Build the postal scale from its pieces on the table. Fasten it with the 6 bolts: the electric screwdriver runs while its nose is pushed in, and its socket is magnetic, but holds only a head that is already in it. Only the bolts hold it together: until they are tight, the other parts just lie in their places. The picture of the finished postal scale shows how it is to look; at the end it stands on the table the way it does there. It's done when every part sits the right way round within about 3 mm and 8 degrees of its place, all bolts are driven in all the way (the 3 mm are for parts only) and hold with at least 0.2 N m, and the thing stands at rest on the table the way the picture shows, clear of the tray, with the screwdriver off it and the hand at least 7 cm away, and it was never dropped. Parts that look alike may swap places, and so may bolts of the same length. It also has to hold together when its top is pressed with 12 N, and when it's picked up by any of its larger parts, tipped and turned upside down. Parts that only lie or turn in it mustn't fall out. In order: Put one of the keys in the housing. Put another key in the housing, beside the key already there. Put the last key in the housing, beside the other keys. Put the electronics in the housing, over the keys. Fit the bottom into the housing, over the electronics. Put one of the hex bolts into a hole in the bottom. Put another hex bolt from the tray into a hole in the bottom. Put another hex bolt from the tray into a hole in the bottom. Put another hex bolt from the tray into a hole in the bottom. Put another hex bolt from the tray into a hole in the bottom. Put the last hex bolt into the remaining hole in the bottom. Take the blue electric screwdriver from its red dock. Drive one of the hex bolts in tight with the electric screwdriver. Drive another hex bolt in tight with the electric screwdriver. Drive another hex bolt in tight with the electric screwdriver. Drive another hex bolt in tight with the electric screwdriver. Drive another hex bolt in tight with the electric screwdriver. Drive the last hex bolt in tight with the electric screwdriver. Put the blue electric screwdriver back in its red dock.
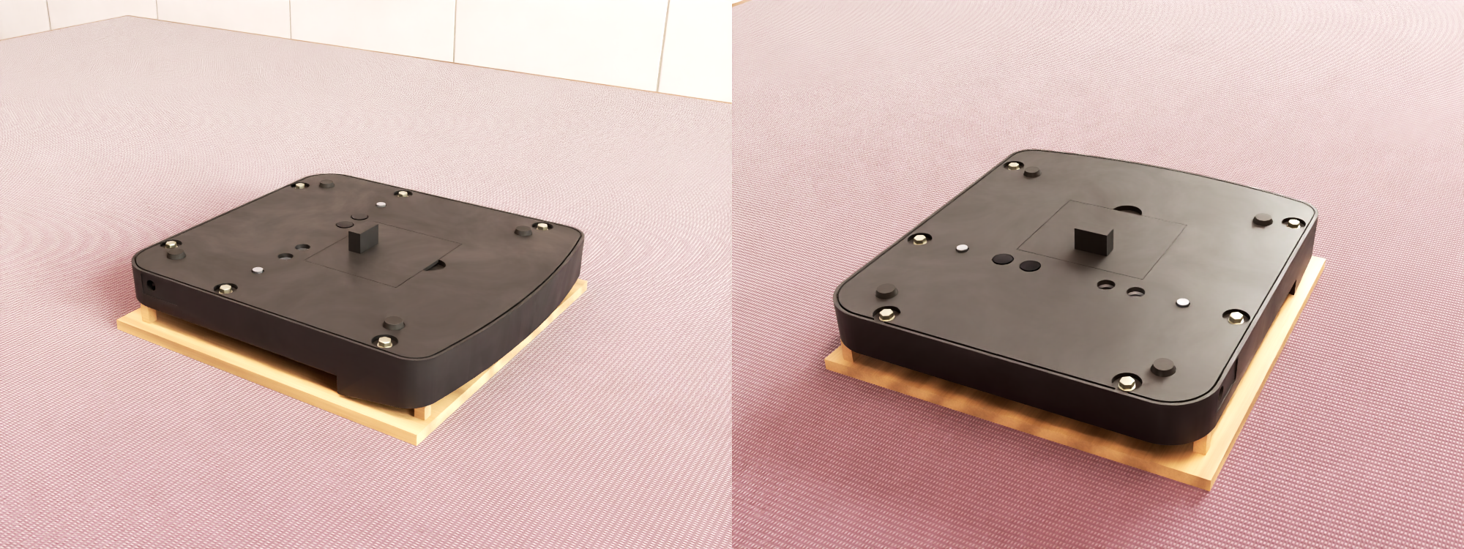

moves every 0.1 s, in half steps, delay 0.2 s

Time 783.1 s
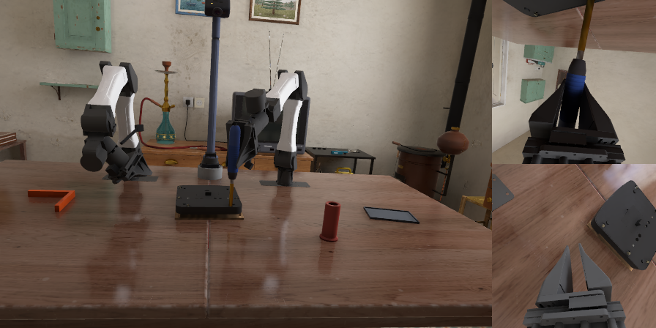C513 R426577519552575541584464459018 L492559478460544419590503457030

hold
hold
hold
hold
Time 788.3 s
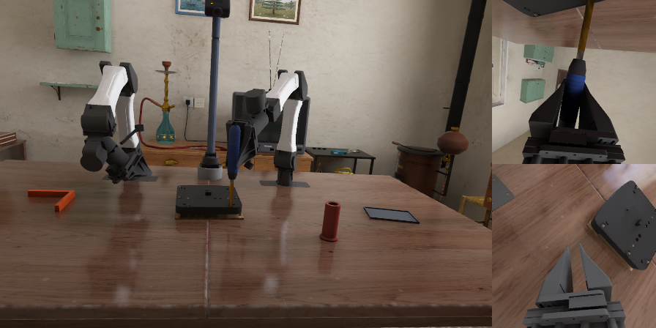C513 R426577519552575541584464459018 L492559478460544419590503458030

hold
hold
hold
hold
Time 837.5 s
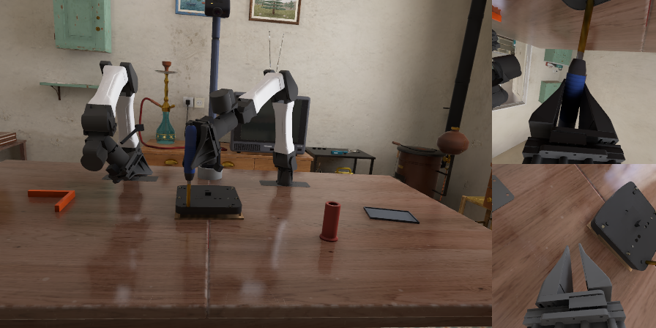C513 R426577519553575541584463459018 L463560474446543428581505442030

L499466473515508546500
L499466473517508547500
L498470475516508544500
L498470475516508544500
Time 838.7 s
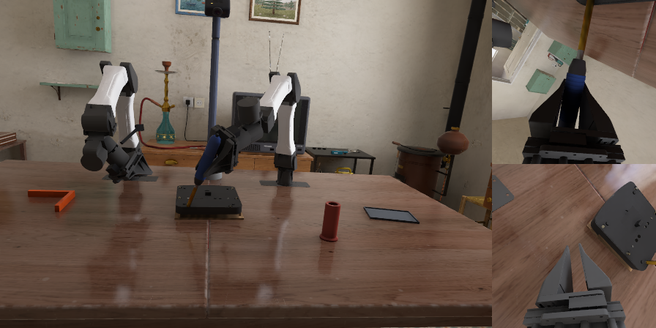C513 R426577519553575541584463459018 L472562466432539438573546449030

hold
hold
hold
hold
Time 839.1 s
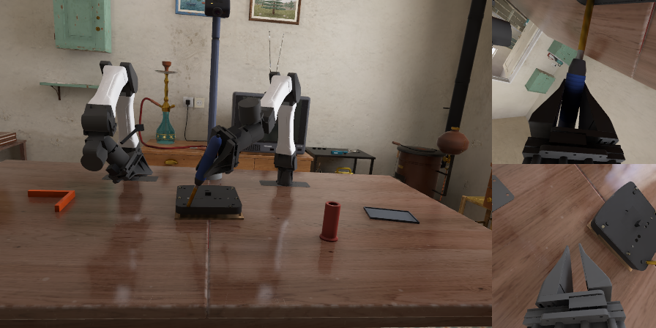C513 R426577519553575541584463459018 L472562466432539438573546449030

hold
hold
hold
hold
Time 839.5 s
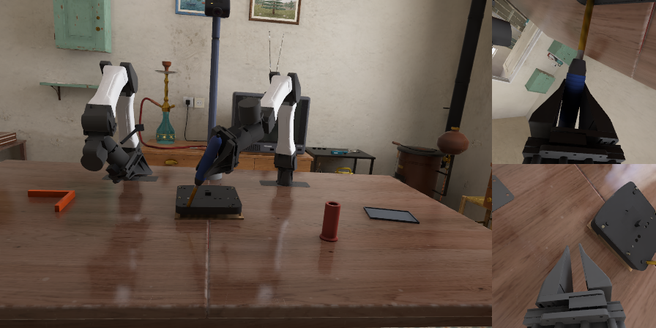C513 R426577519553575541584463459018 L472562466432539438573546449030

hold
hold
hold
hold
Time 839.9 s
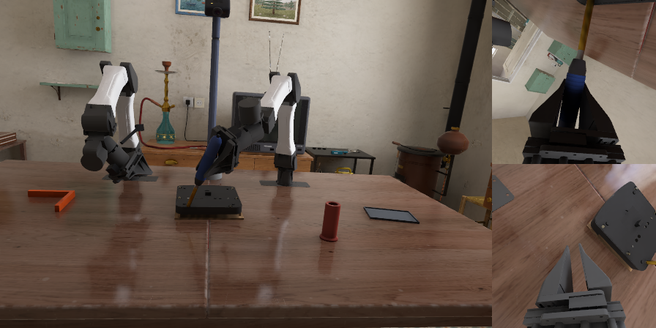C513 R426577519553575541584463459018 L472562466432539438573546449030

hold
hold
hold
hold
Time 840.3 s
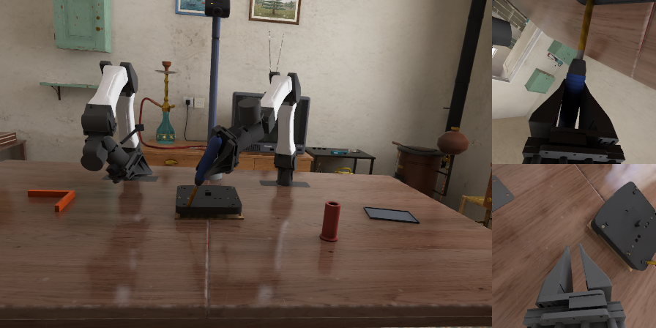C513 R426577519553575541584463459018 L472562466432539438573546449030

hold
hold
hold
hold
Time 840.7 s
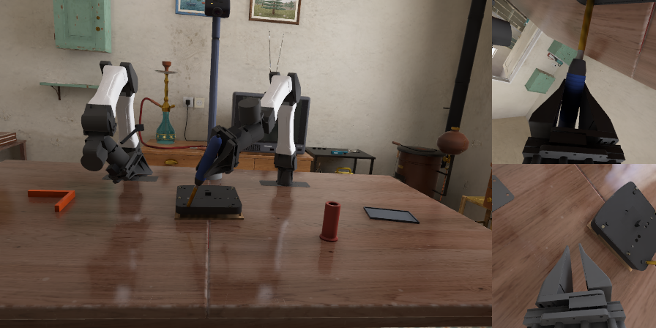C513 R426577519553575541584463459018 L472562466432539438573546449030

hold
hold
hold
hold
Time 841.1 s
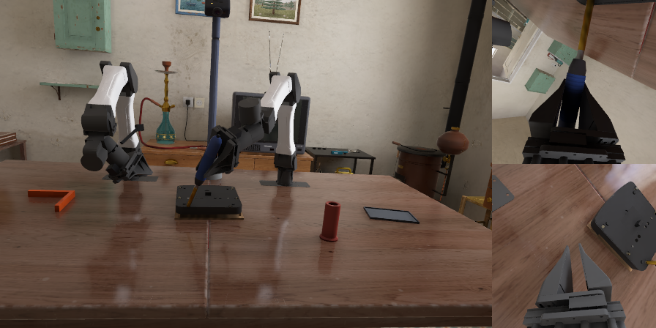C513 R426577519553575541584463459018 L472562466432539438573546449030

hold
hold
hold
hold
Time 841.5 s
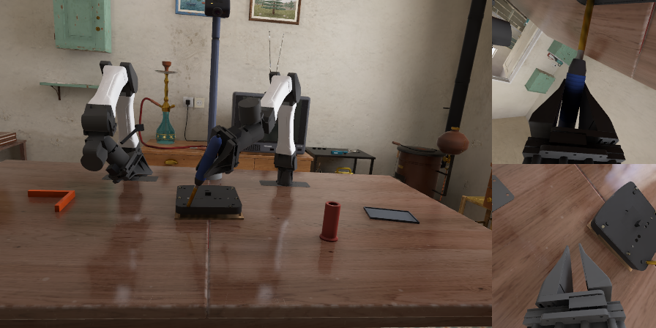C513 R426577519553575541584463459018 L472562466432539438573546449030

hold
hold
hold
hold
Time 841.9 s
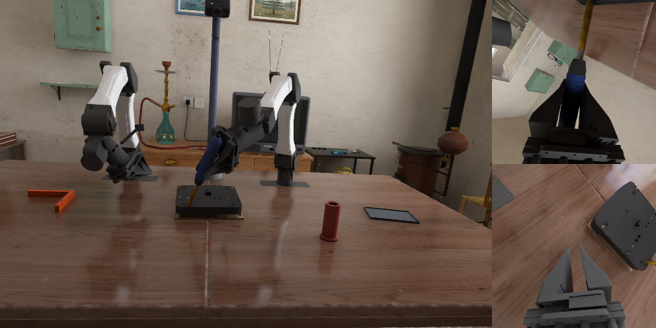C513 R426577519553575541584463459018 L472562466432539438573546449030

hold
hold
hold
L493464486488502508500
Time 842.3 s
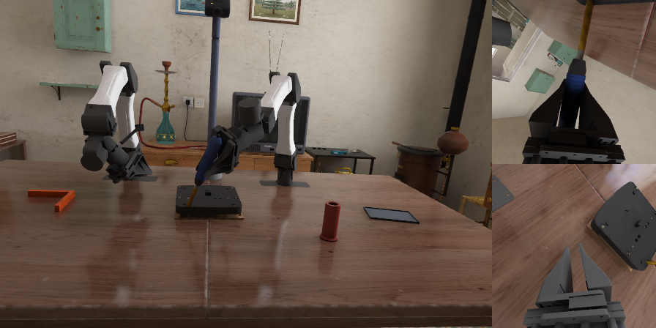C513 R426577519553575541584463459018 L472562466432539438573546449030

L496428485480500506500
L496402485475498507500
L490394487472498503500
L487388490470498500500
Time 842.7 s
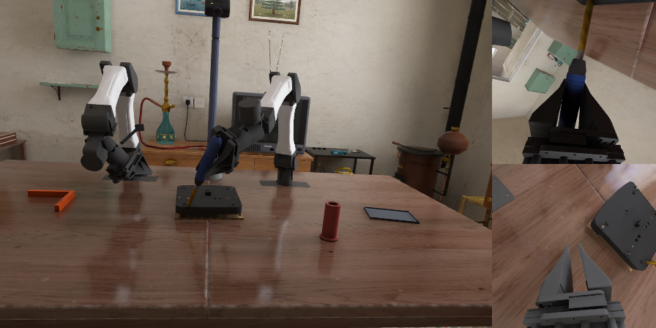C513 R426577519553575541584463459018 L472562466432539438573546449030

L484382493465498495500
L478378501461500489500
L465372511456500485500
L451372526452504481500
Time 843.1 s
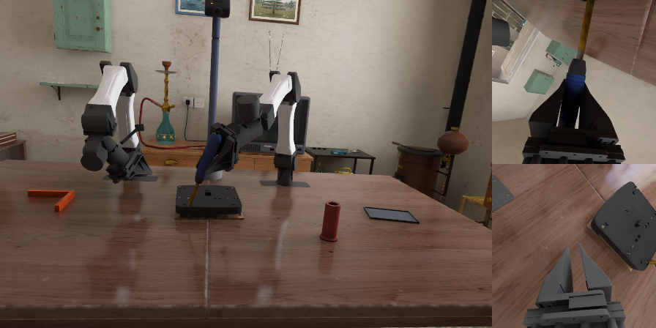C513 R426577519553575541584463459018 L471559467435540436575541449030

L439386549450508476500
L430398565450510476500
L427402571450512480500
L434410565452510485500
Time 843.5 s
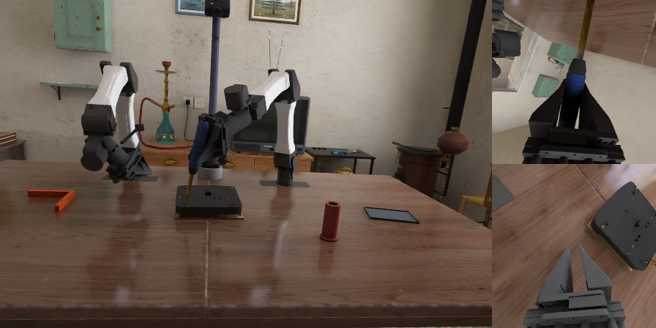C513 R426577519553575541584463459018 L463553475436541435577524440030

L452424555458508492500
L467438540465506495500
L481446524
L486454507476500505500
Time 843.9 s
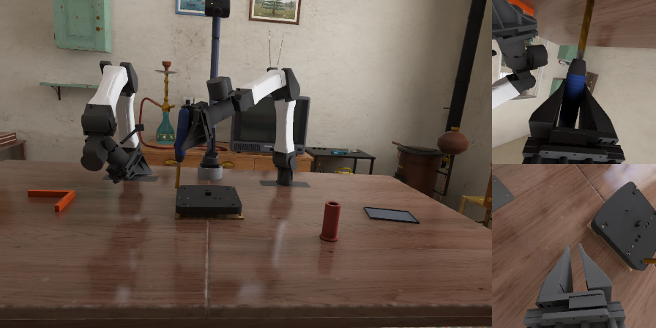C513 R426577519553575541584463459018 L453551486435540435573508432030

L490472493480498506500
L491480485483498508500
L488474484
L486466483484500511500
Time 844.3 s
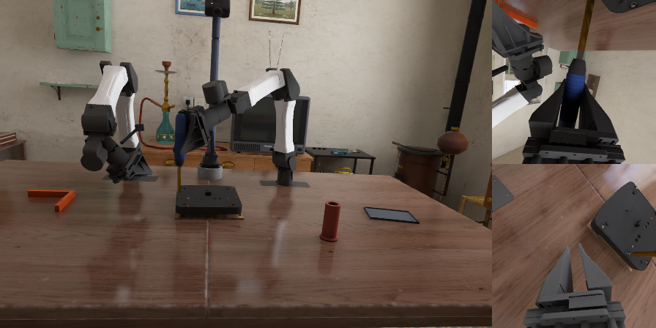C513 R426577519553575541584463459018 L453555489437543435573504431030

L482458481
hold
hold
hold
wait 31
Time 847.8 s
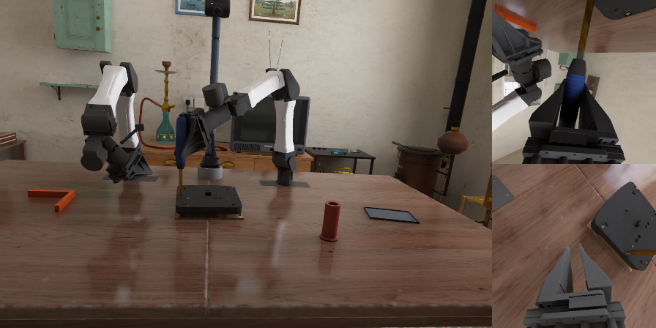C513 R426577519553575541584463459018 L454556489437544436573504431030

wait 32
L484448482483500514500
L488428484480500520500
L490412483478500525500
L493406482477500527500
L493406482476500529500
L495408482478500530500
L497414481
L499420482480498526500
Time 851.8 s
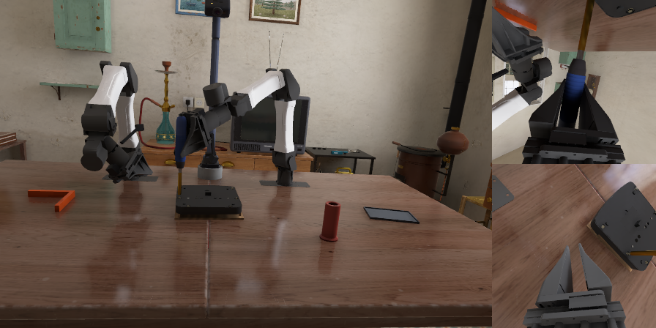C513 R426577519553575541584463459018 L454555489436541435573505431030

L496428485
L489440484484498517500
L483448484485500513500
L479448484484500511500
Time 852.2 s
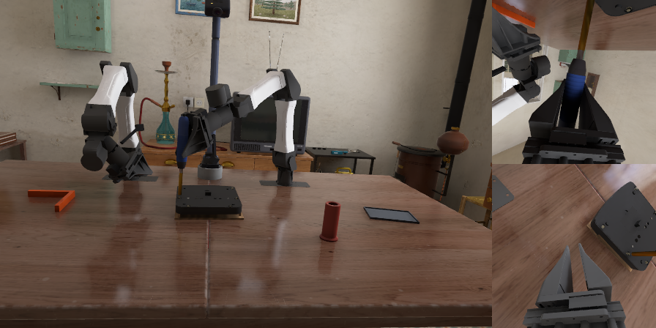C513 R426577519553575541584463459018 L455556488436541435573506432030

L474450484
L475450482485500509500
L475452482
L472450483485500509500
L472448483483502508500
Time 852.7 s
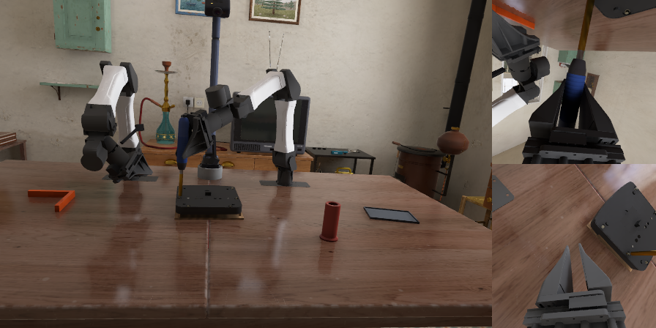C513 R426577519553575541584463459018 L454557488437541435573505432030

L472446483
L473444482
hold
L477448483485500509500
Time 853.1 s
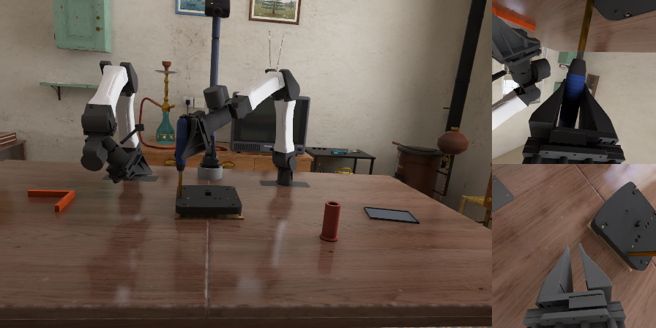C513 R426577519553575541584463459018 L454558489437542435573504432030

L480458485487500510500
L484468486490500509500
L490478487493498506500
L492482488494498504500
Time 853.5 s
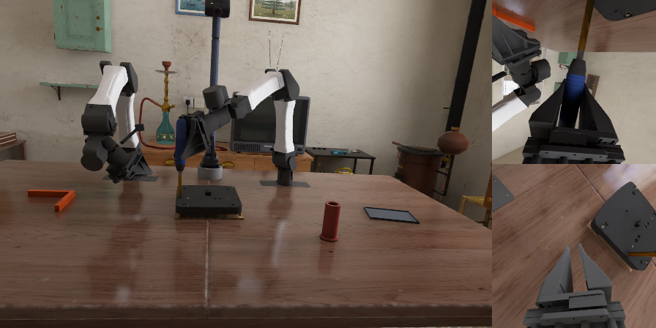C513 R426577519553575541584463459018 L453558489437542435573504432030

L492480483492496503500
L491476481
hold
L489474484491498505500
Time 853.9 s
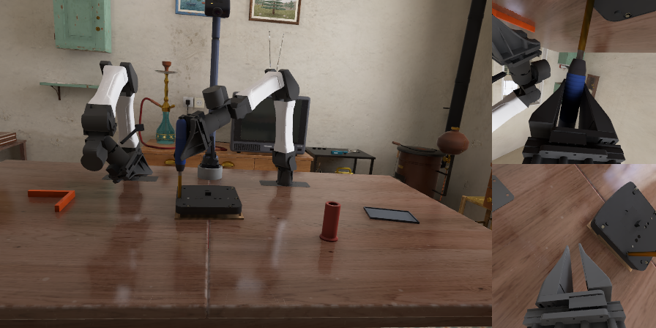C513 R426577519553575541584463459018 L454558489437543435573504432030

L493472495493500506500
L496472505495502507500
L496476509498504505500
L494484513498504504500
L493502510502504501500
L491516509504504500500
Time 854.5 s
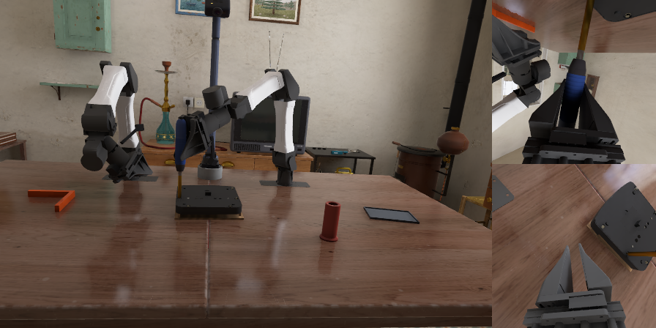C513 R426577519553575541584463459018 L453558489437543435573504432030

L492518508
hold
hold
hold
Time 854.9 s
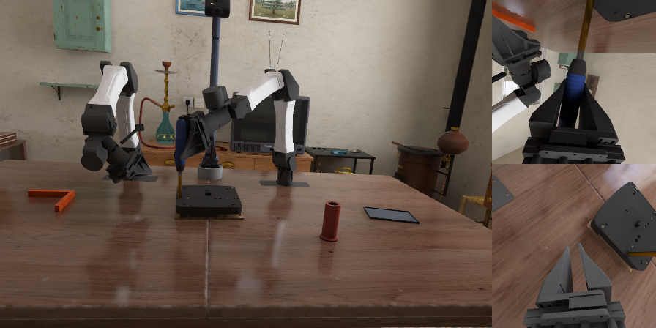C513 R426577519553575541584463459018 L453558489437543436573504431030

hold
hold
hold
hold
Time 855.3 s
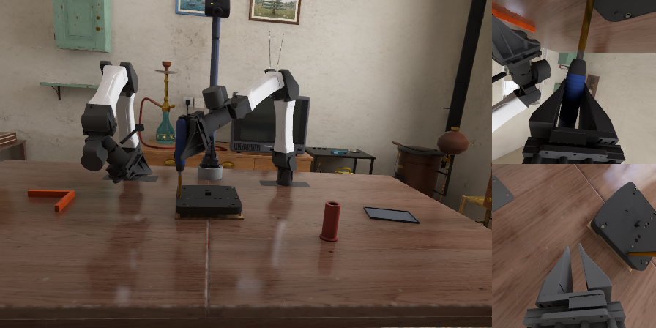C513 R426577519553575541584463459018 L453558489437543436573504431030

hold
hold
hold
hold
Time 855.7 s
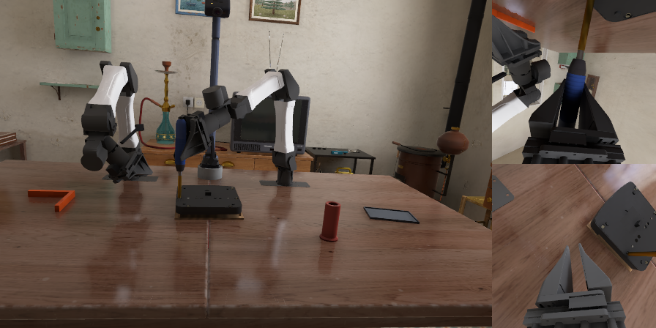C513 R426577519553575541584463459018 L453558489437543436573504431030

hold
hold
hold
hold
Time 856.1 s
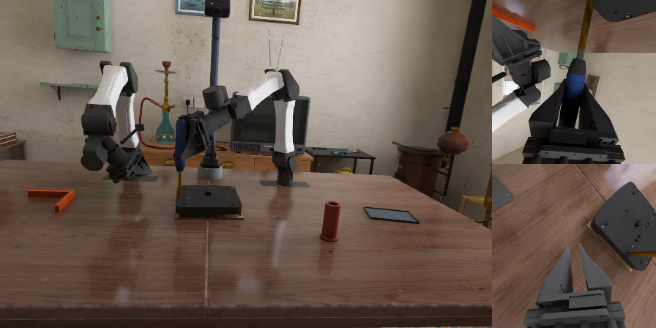C513 R426577519553575541584463459018 L453558489437543436573504431030

hold
hold
hold
hold
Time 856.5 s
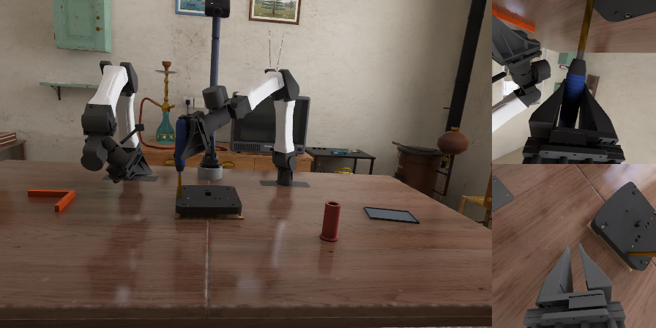C513 R426577519553575541584463459018 L453558489437543436573504431030

hold
hold
hold
hold
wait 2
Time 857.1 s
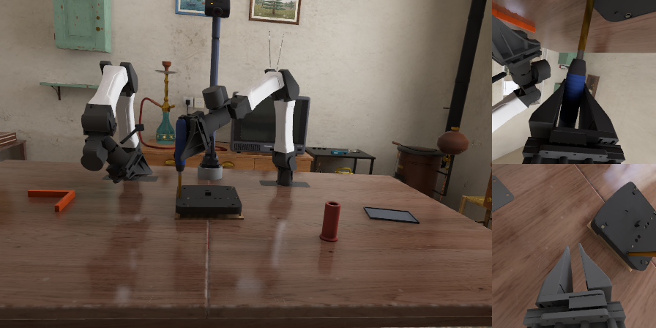C513 R426577519553575541584463459018 L453558489437543436573504431030

hold
hold
hold
hold
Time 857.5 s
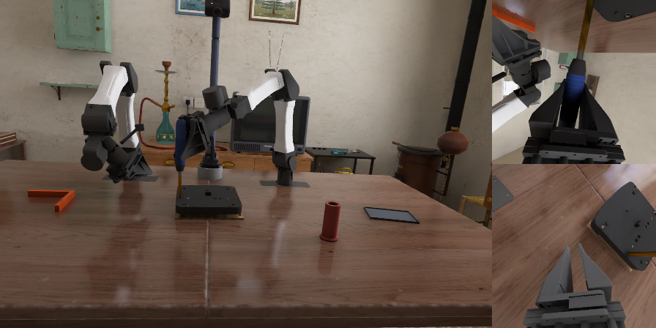C513 R426577519553575541584463459018 L453558489437543436573504431030

hold
hold
hold
hold
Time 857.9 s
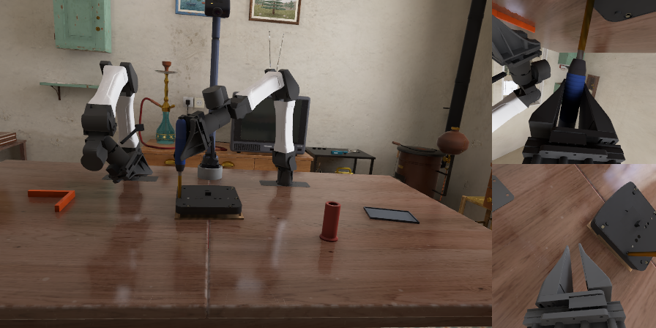C513 R426577519553575541584463459018 L453558489437543436573504431030

hold
hold
hold
hold
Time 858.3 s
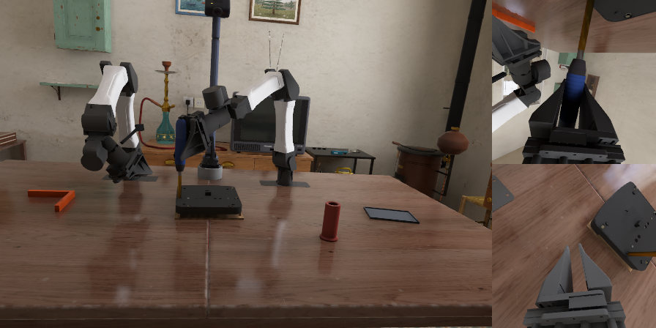C513 R426577519553575541584463459018 L453558489437543436573504431030

hold
hold
hold
hold
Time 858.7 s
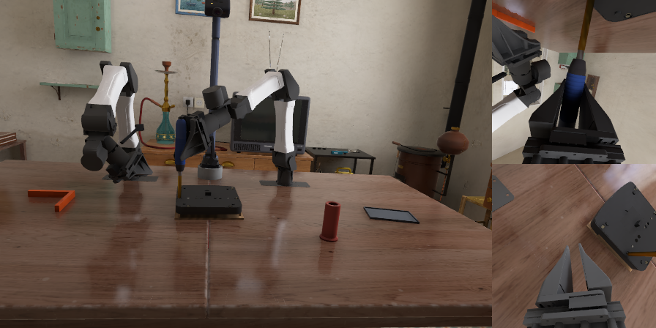C513 R426577519553575541584463459018 L453558489437543436573504431030

hold
hold
hold
hold
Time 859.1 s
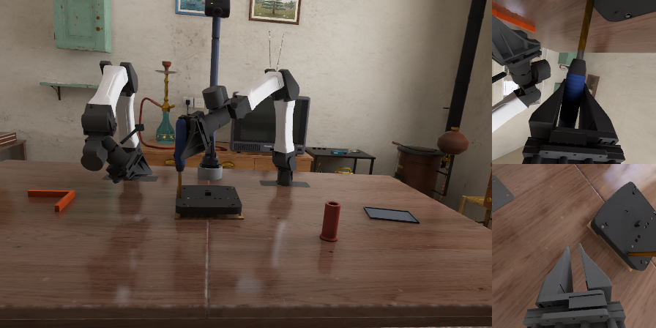C513 R426577519553575541584463459018 L453558489437543436573504431030

hold
hold
hold
hold
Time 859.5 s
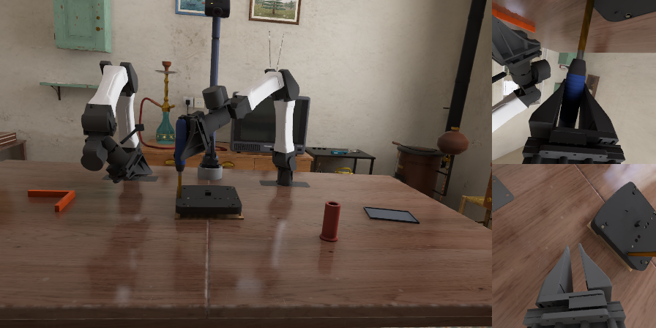C513 R426577519553575541584463459018 L453558489437543436573504431030

hold
hold
hold
hold
hold
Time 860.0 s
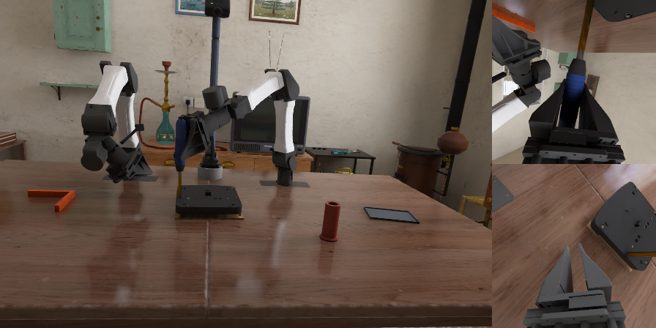C513 R426577519553575541584463459018 L453558489437543436573504431030

hold
hold
hold
hold
